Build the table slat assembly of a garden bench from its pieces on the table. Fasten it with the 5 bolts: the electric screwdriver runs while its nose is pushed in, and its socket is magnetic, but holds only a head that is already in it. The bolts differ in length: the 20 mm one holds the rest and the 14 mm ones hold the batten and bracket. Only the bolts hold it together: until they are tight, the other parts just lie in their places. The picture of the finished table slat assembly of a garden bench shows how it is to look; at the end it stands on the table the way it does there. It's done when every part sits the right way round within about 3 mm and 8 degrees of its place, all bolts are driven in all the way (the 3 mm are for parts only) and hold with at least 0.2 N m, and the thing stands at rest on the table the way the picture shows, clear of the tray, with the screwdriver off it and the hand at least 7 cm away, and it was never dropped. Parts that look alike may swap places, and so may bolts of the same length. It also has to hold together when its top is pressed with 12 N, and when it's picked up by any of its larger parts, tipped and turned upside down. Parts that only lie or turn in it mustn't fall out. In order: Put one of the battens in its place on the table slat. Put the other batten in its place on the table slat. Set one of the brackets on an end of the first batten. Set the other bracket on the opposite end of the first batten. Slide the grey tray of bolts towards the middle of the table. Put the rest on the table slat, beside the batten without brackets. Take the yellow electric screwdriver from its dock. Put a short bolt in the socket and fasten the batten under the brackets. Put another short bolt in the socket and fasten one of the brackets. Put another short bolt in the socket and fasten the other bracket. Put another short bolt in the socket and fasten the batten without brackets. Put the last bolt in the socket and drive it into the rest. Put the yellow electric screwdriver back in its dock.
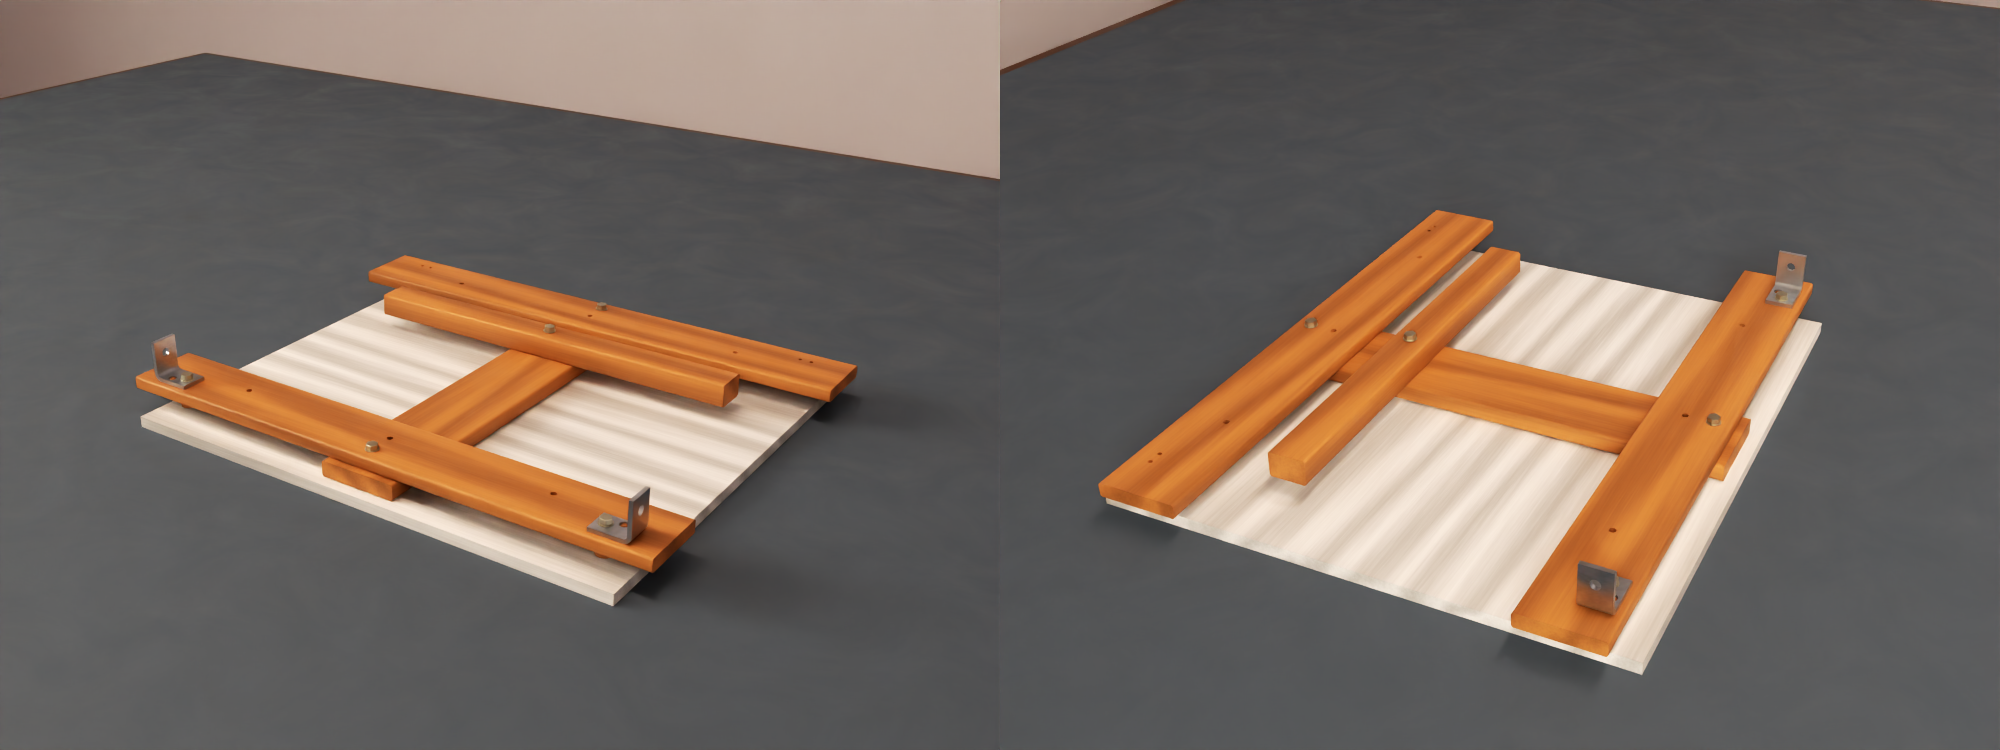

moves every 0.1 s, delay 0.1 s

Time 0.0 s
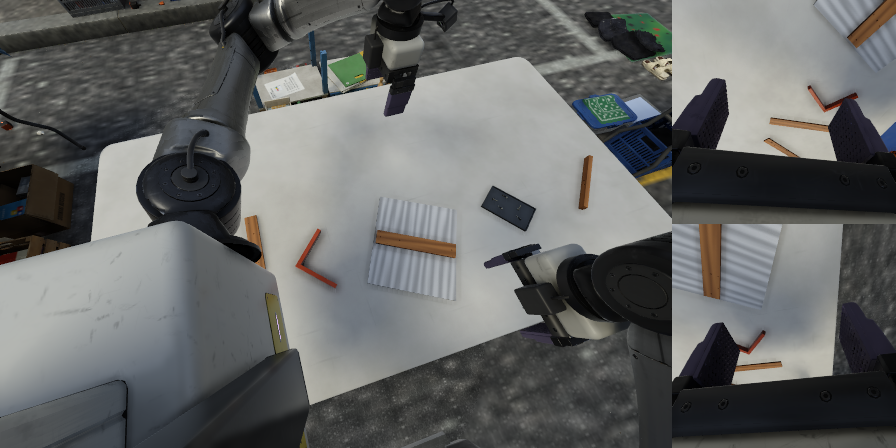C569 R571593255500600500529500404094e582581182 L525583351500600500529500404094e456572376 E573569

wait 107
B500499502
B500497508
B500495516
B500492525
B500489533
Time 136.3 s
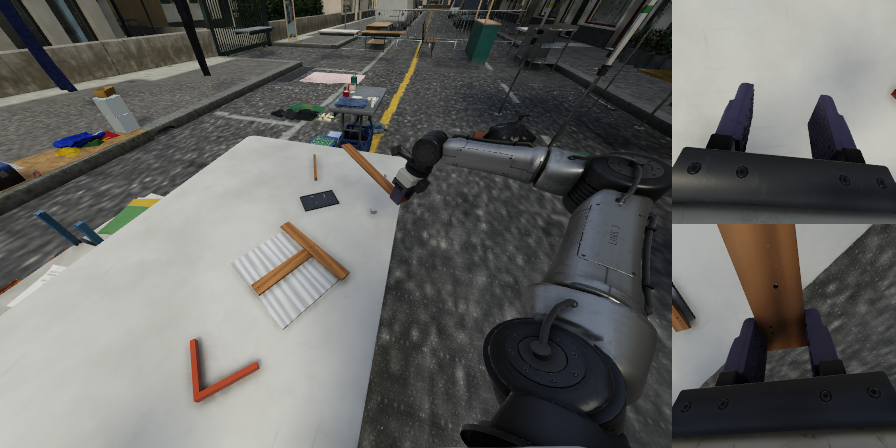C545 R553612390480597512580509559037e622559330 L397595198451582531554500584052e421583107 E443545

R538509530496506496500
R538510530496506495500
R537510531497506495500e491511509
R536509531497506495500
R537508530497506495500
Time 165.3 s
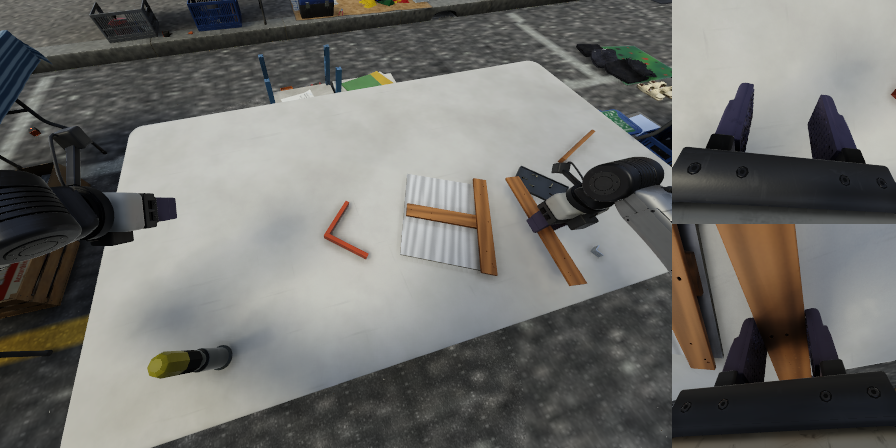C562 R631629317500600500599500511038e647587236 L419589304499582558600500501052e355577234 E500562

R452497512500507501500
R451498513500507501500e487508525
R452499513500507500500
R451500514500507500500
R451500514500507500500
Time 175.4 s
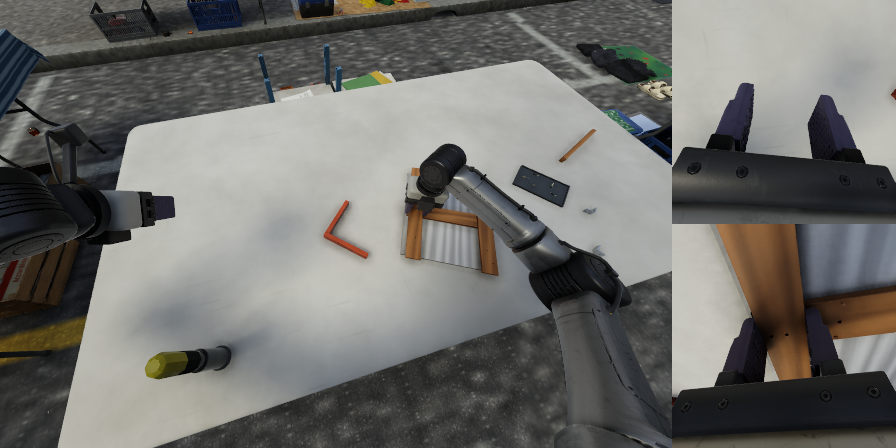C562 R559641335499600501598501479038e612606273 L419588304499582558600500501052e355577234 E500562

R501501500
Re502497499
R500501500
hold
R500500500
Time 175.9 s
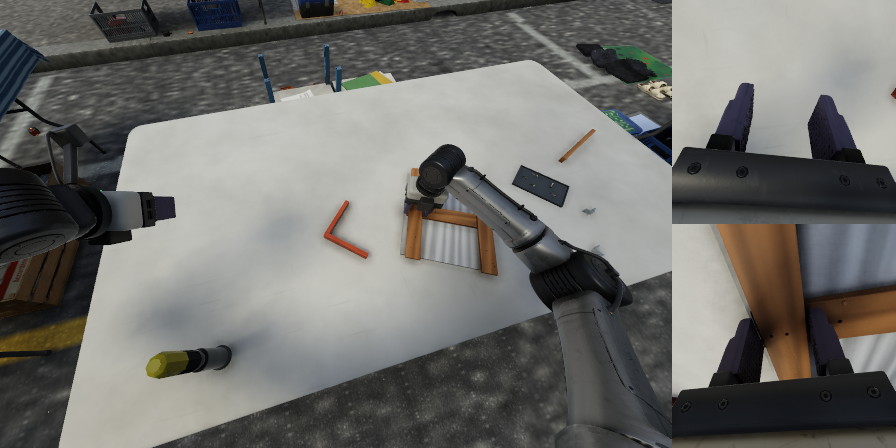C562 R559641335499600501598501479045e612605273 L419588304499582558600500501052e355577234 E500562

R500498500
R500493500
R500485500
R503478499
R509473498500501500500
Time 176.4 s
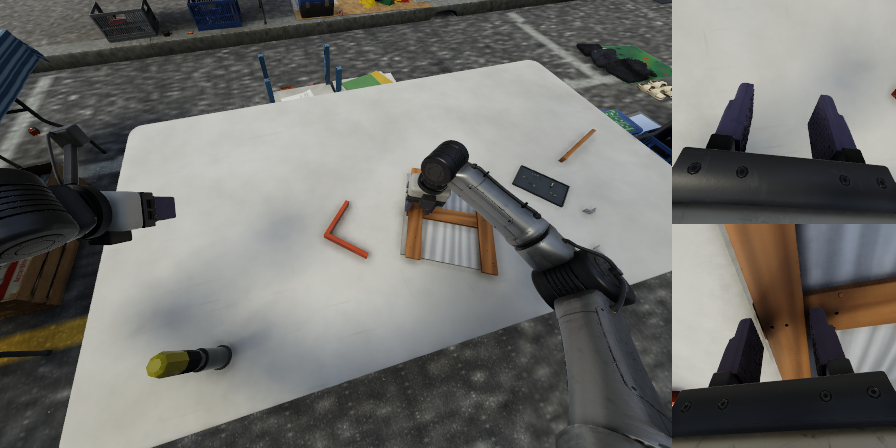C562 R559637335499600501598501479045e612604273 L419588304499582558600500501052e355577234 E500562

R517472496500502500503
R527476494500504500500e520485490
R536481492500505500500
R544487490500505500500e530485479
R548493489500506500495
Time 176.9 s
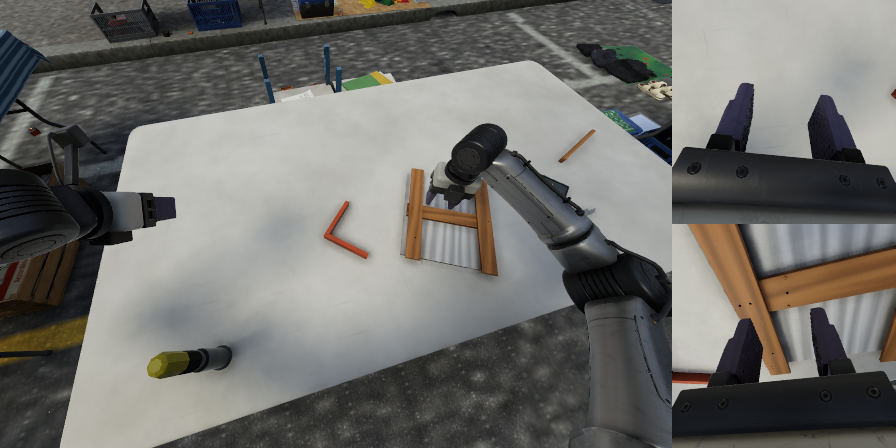C562 R572625332499600501596501474048e620598270 L419589304499582558600500501052e355577234 E500562

R550495489500506500500
R550497489499506500492
R550498490499507500500
R550498490500507500494
R550498489500506500500
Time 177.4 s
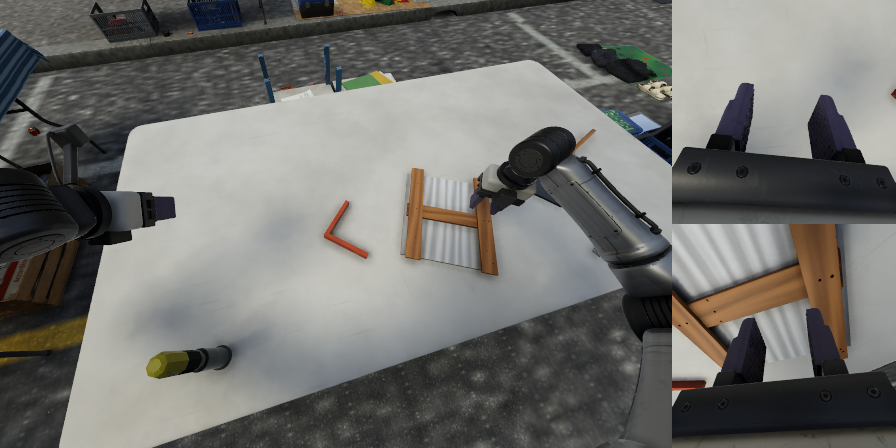C562 R598623327499600501593501463038e634592257 L419588304499582558600500501052e355577234 E500562

R550500489500506500500
R551501489500507500500
R551502489499507499500
R550502489499506499500
R550503488500506500496
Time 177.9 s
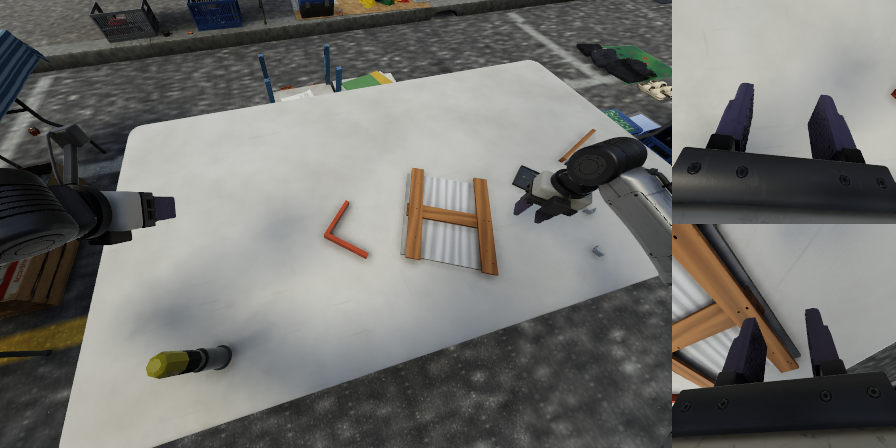C562 R627623321500600500587500452038e644587241 L419588304499582558600500501052e355577234 E500562

R550504488500506500500e511488480
R550505488500507500495
R550505488500507499500
R549506489500506499500
R549507489500506500500
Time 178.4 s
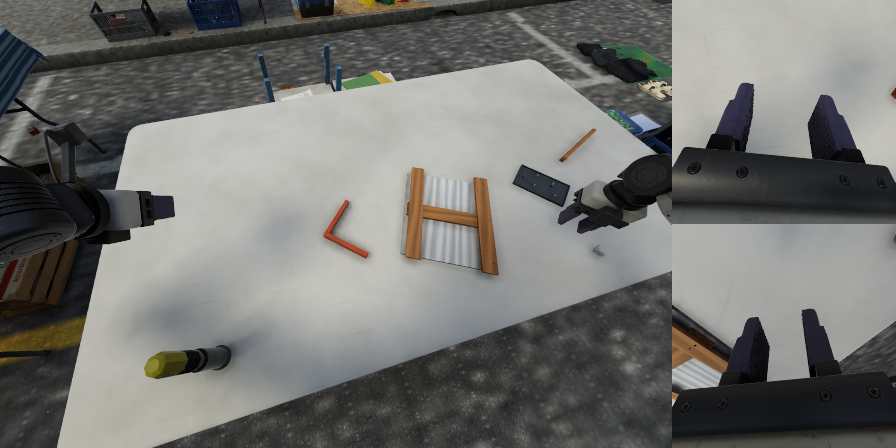C562 R650625315500600500582500442033e648583234 L419588304499582558600500501052e355577234 E500562

R549508489500506500500
R548509490500506499503
R544511491500506499497
R537511491500505499500
R528509493500503499500
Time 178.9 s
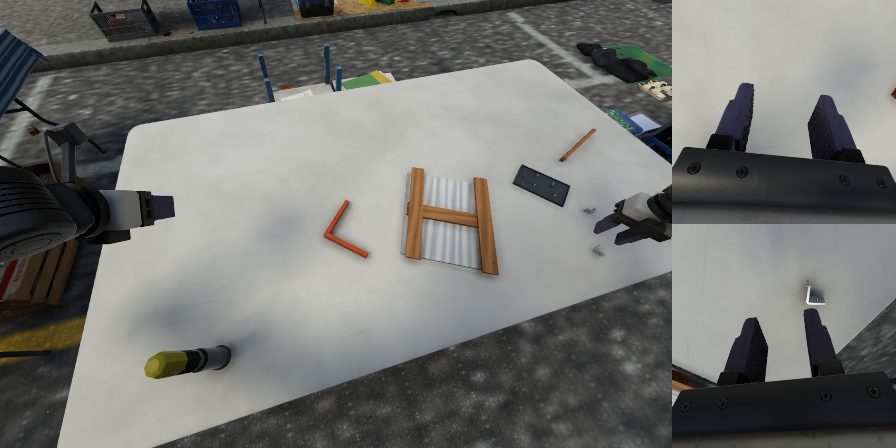C562 R675629310499600500575500434036e649582232 L419588304499582558600500501052e355576234 E500562

R519506496500502500500
R510504498
hold
hold
R500500500
hold
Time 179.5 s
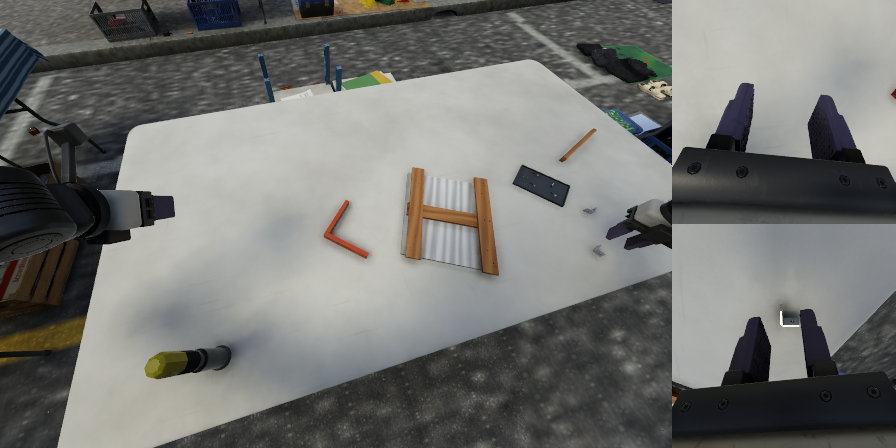C562 R682632308500600500573500432030e648583234 L419588304499582558600500501052e355576234 E500562

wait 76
R500500500500500500496
R500501500500502500500
R501503501500503500487
R501508502500506499500
R500513503500509499493
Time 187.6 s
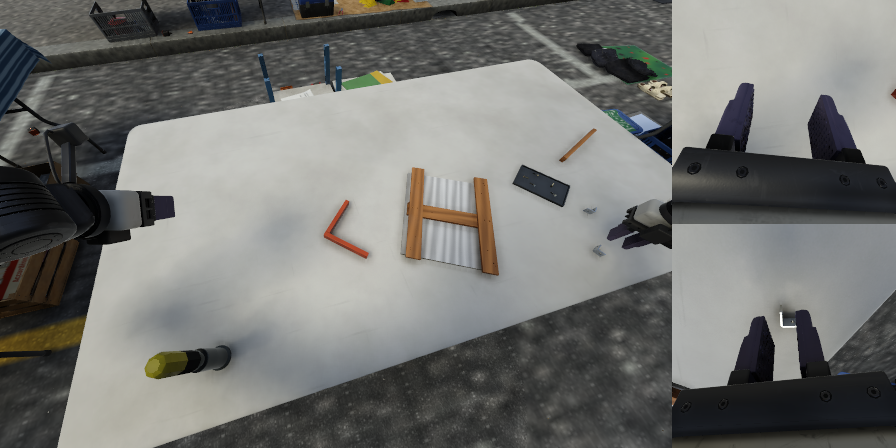C562 R682633309500600500571500430017e648584234 L419588304499582558600500501052e355576234 E500562

R500517502500509500500
R500518502500508500500
R501517502500506500500
R501514501
R501509500
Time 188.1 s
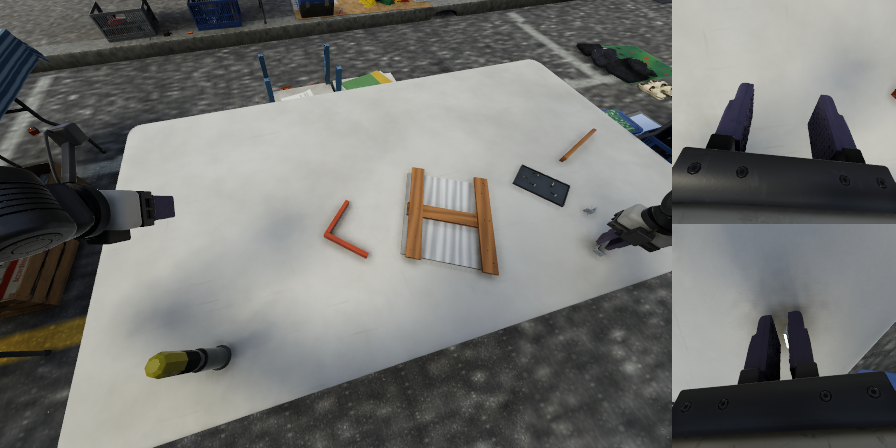C562 R682640310500600500562500421012e646587236 L419588304499582558600500501052e355577234 E500562

R500505500
hold
hold
R500500500500500500488
hold
hold
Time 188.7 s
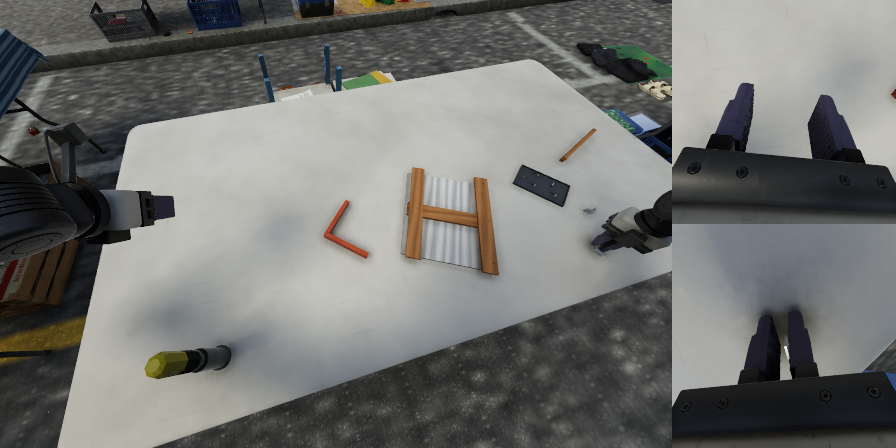C562 R682643310500600500561500421012e646588237 L419588304499582558600500501052e355577234 E500562

hold
hold
hold
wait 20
R500498500e500495501 L500497500e500495499
R500491500e500488501 L500491500e500488499
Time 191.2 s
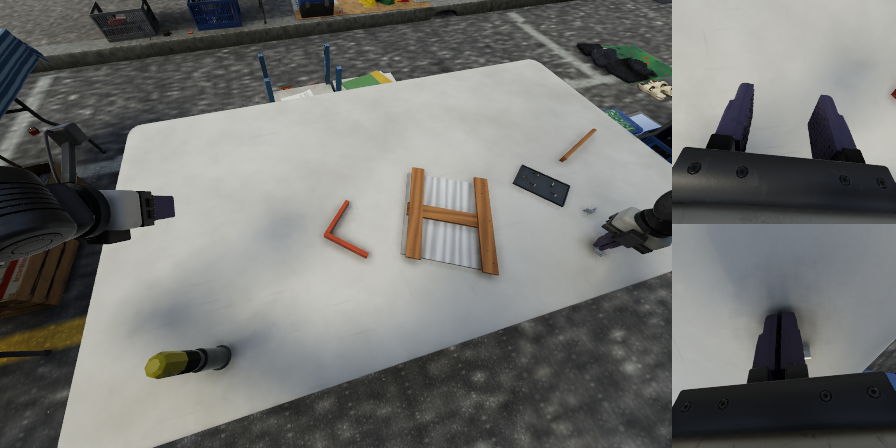C562 R682643310500600500561500421002e646588237 L419588304499582558600500501052e355577234 E500562

R500482501e500480500 L500482500e500480499
R500476501e500475500 L500476500e500475499
R500472500e500472500 L500472500e500472500
R500472499e499472500 L500473500e500472500
R500476500e499476500 L500476500e500476500
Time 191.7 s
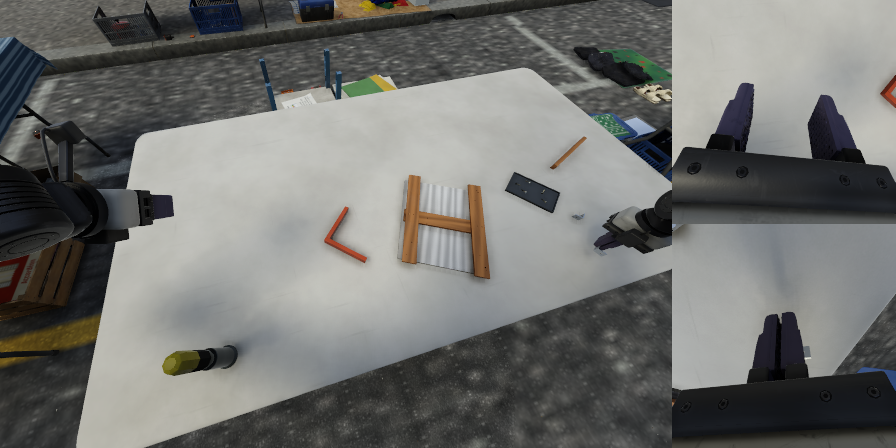C562 R682642310500600500561500421002e646588237 L419587304499582558600500501052e355577234 E500562

R500483500e498482501 L500483500e500482499
R499492500 L500492500
hold
hold
hold
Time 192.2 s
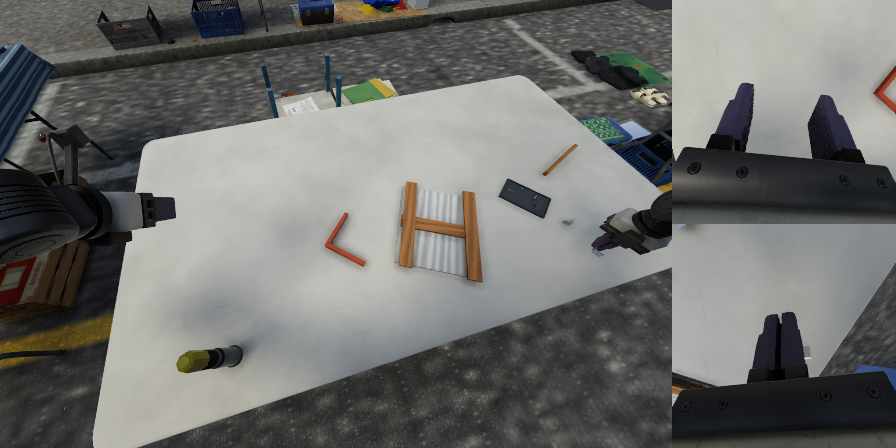C562 R682644310500600500561500421002e646588237 L419588304499582558600500501052e355576234 E500562

hold
hold
R500500500
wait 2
R498500501 L502500501
R494499502500501501500 L507501503501499499500
R486498504499502502500 L514502507502498498497
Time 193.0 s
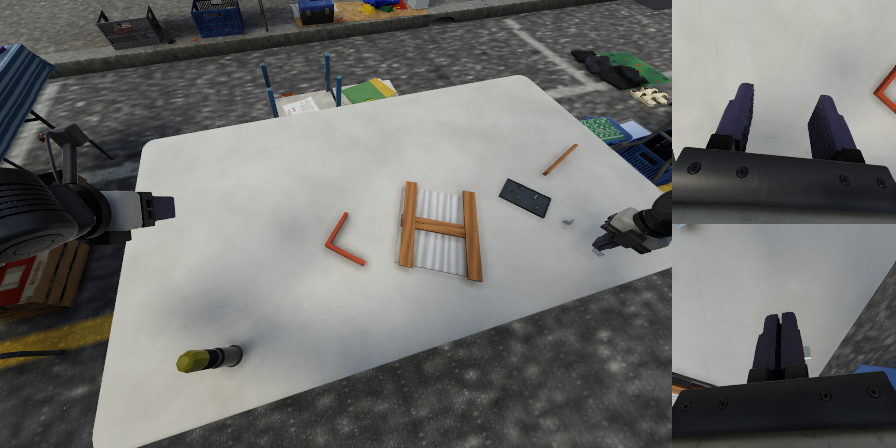C562 R682644310500600500561500421002e646588237 L419588304499582558600500501052e355577235 E500562

R477496506499504504500 L524504512503498497507
R467494509499505506500 L533505517505497495504
R458493512498506508500 L542507521506496494500
R452492514498506509500 L547507522506495493490
R450492514497507509500 L549508523507495493493
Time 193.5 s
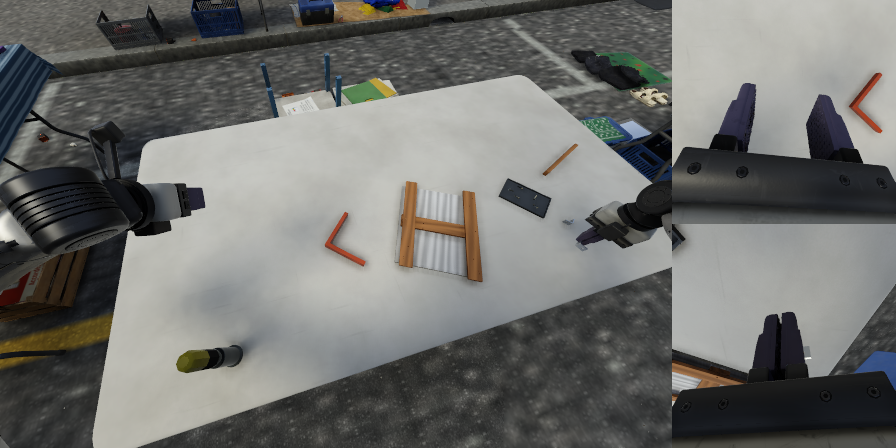C562 R666641314490600498554503416002e645589238 L435591312502577564599492506049e366585254 E500562

R450492513497507509500 L549507523507495493494
R449492514497507509500 L550508523507496492500
R448491515497507509500e493503512 L550508523507496492497e540516533
R449491515496507509500 L549508523507496492500
R450492514496507509500 L548507524506496492491
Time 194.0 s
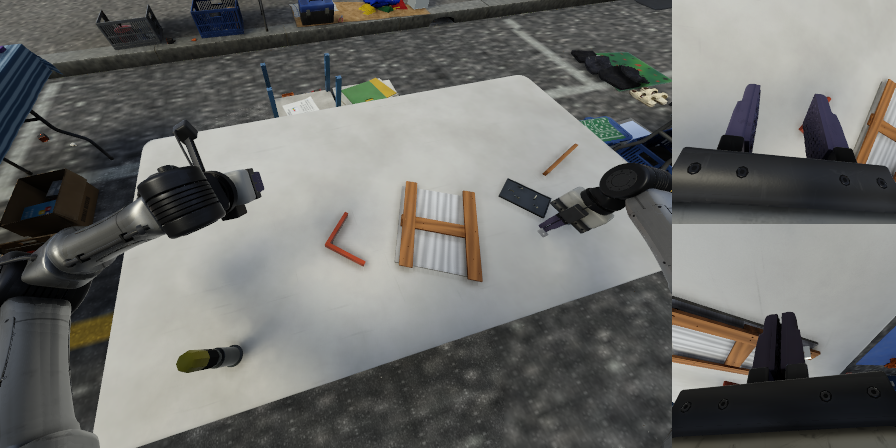C562 R639637321475597495542506410002e642592243 L461595324506568573597478513038e387595273 E500562

R449492514496506509500 L549508524506496492500
R449492514496506508500 L549506523507496492496e543512522
R449492514496506508500 L550506523507497492500
R450491514496507509500 L549506523507497492497
R450491514496507509500 L549507523506497491500
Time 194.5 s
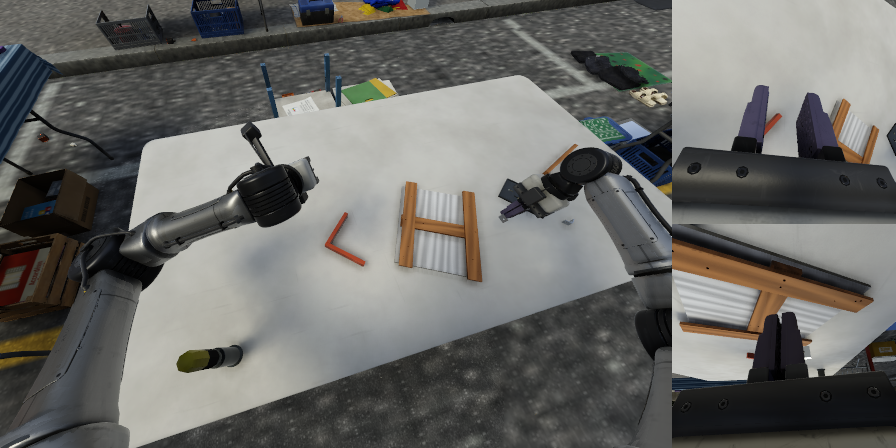C562 R615633328462592492532505405002e637595250 L484598336509559580592464516029e405601283 E500562

R450492513495506508500 L547508522506497492500e541509510
R450492513495506508500 L540507520505497493500
R450492514495506508500e483505520 L532505516505498494497
R449492514495506509500 L522504511503499495507
R450491514495506508500 L512502507
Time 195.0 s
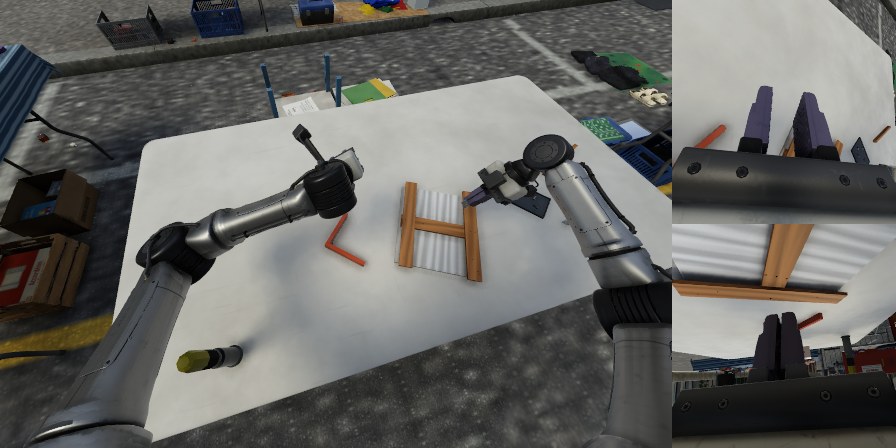C562 R589629335448584489520500402002e629599260 L507602346512550586585450517023e426606288 E500562

R450491514494506508500 L504500503501500499500
R449491514494506508500
R449491513494505509500
R450491513494505508500
R451491513494505508500
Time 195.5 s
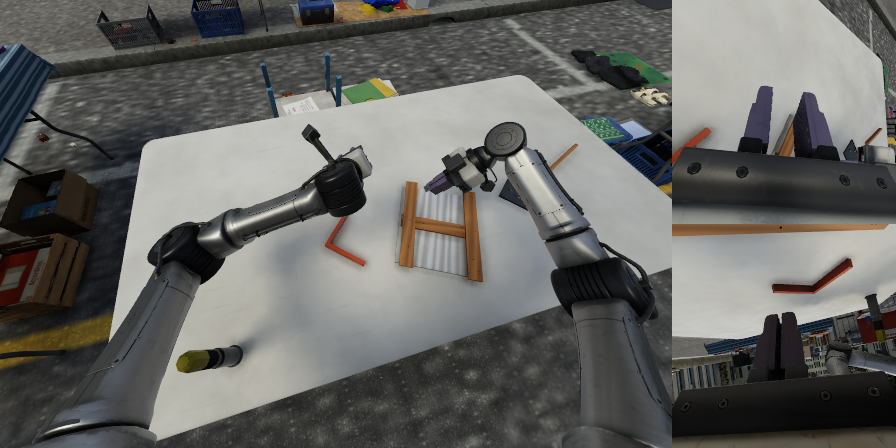C562 R561623343433573486510491401002e613603273 L510602348513548587584448516023e429606288 E500562

R450491513494505508500
R450492514493505508500
R450491514493505508500
R450491514493505508500e467497517
R453491514494504507500
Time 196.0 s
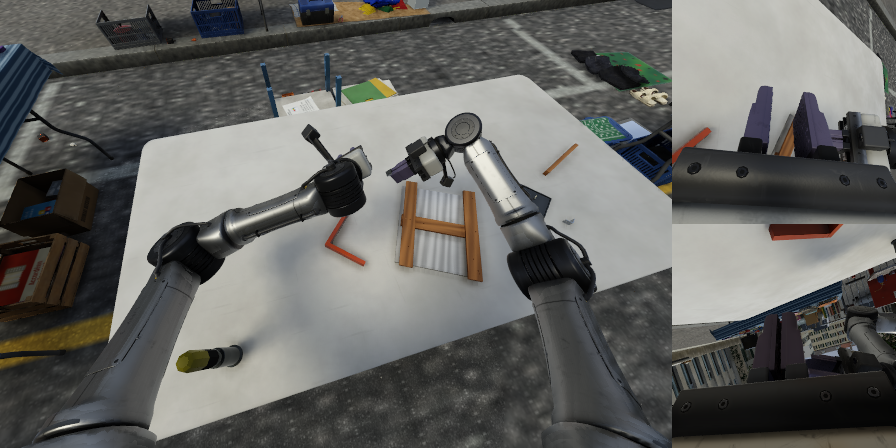C562 R537619349424563484504480402002e600605281 L510602348513548587584448516023e429606288 E500562

R459492512494504506500
R467494510495503505500
R478496506497502504500
R487497504
L501500500
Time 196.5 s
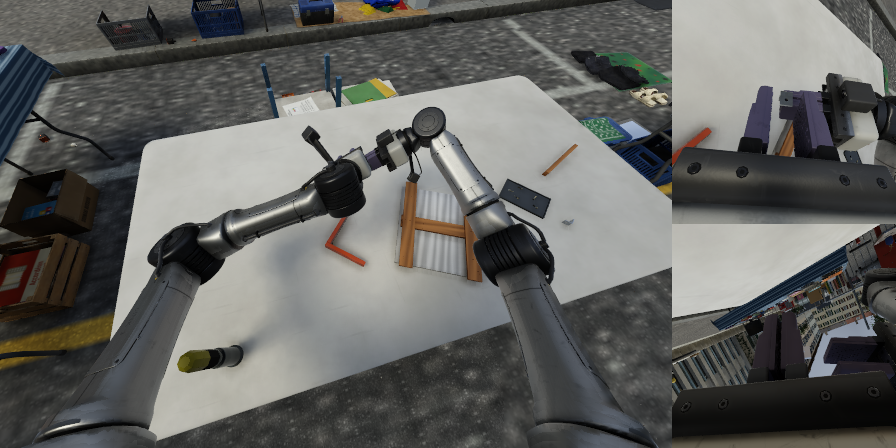C562 R518616355417553483501471404002e585604287 L510603348513548587584448516023e429607288 E500562

hold
hold
hold
hold
B497499493
B491497479
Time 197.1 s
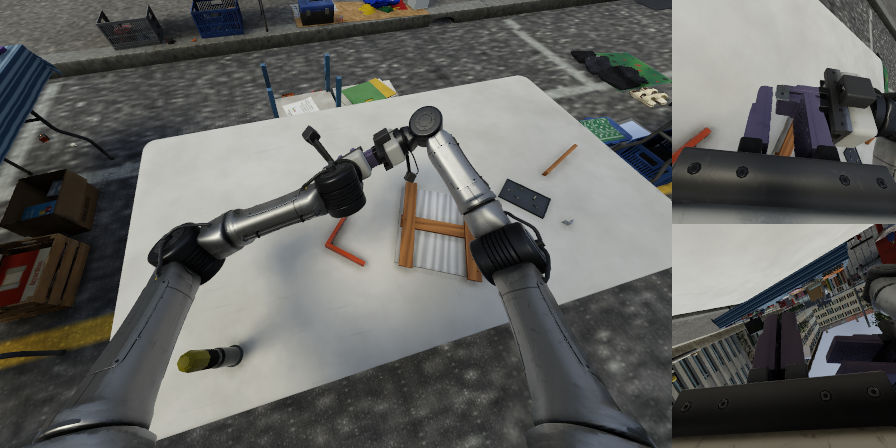C562 R516616355416552484501471404002e585604287 L510603348513548587584448516023e429607288 E500562

B484495463
R503501497 B477494448
B472491437
R500501498499500500500 B470488429
B469486426
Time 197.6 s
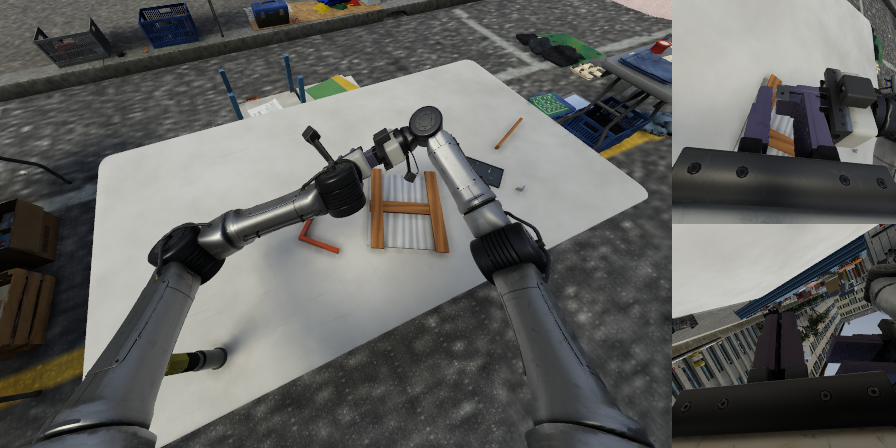C562 R516616355416552484501471404002e581604291 L510603348513548587584448516023e426607287 E500562

B470485426
B473485432
B477485440
B483487452
B489491467
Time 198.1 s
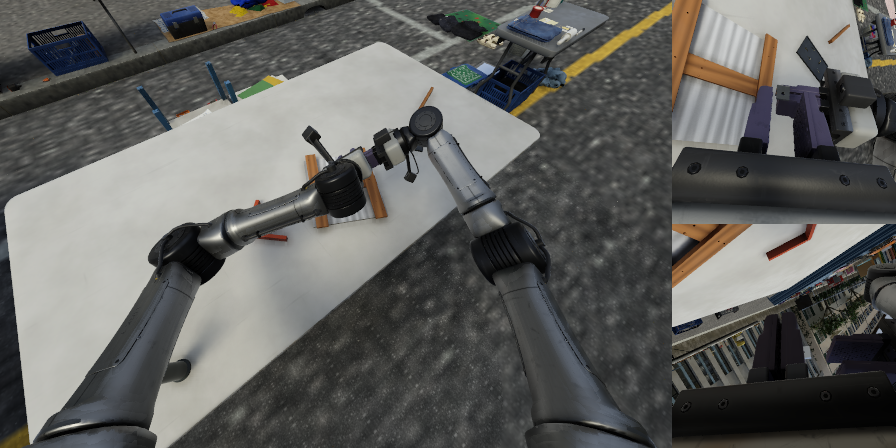C562 R517616355416552483501470404002e584604288 L510603348513548587584448516023e429606288 E500562

B494496483
hold
hold
hold
hold
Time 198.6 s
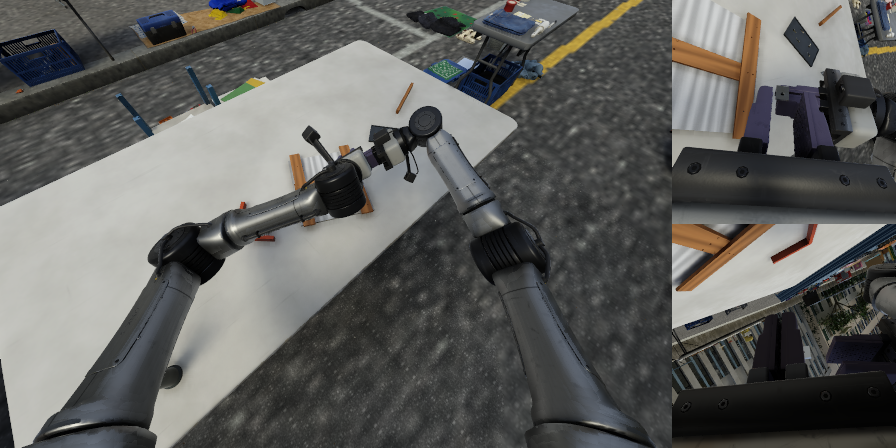C562 R516616355416552483501471404002e585604287 L510603348513548587584448516023e429607288 E500562

hold
hold
R499500500
hold
hold
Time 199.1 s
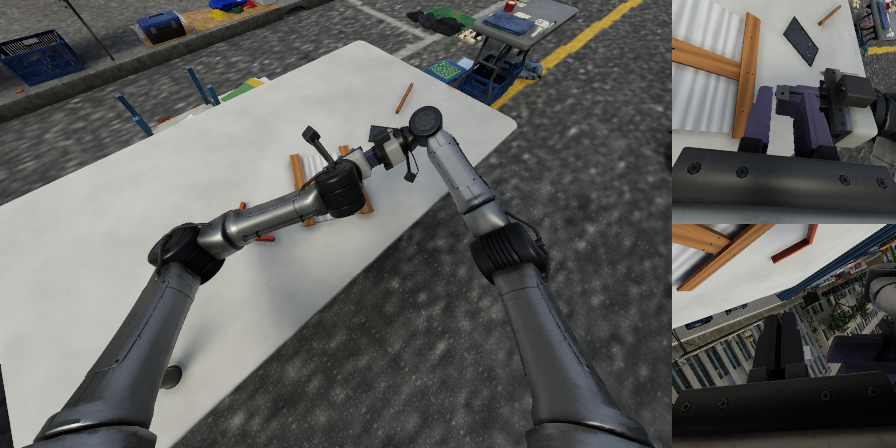C562 R516616355416552483501471404002e584604287 L510603348513548587584448516023e429607288 E500562

hold
hold
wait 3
L500501502
L501503505
L502505509
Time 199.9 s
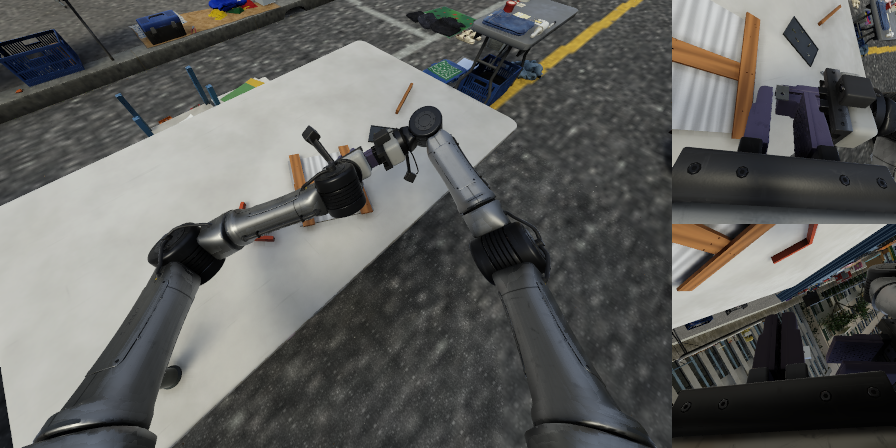C562 R516616355416552483501471404002e584604287 L510603349513548587584448516023e429607288 E500562

L502506512499500499500
L502507514
L502508515
L502507513
L502505509
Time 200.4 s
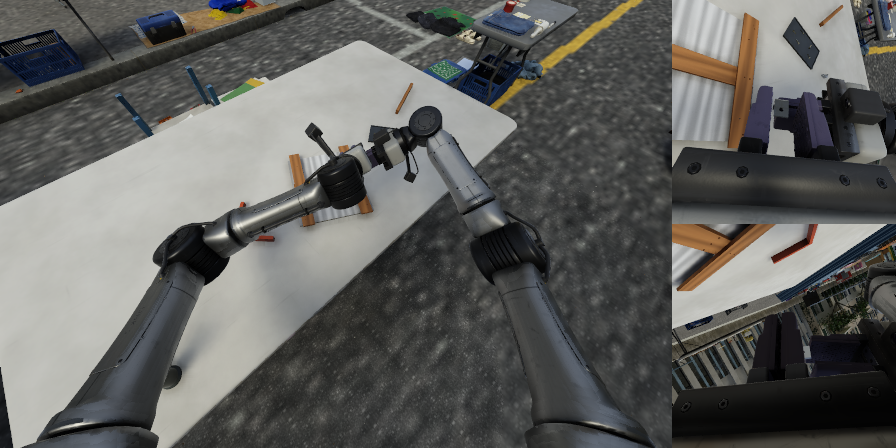C562 R516616355417552483501471404002e584604287 L511606354513549586584448517023e431607288 E500562

L501503505
L500502503
L500501501
hold
L500500500500500500477
